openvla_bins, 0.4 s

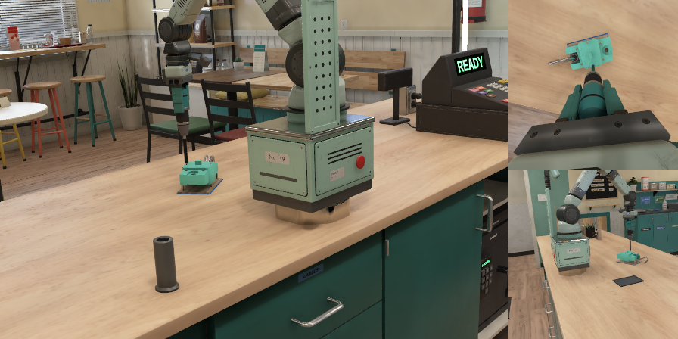R -211 -181 1931, 5 97 26, -24 26 -93, 37. Camera 552, -5 -97 -26

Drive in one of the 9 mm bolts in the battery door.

128 129 128 128 128 128 73
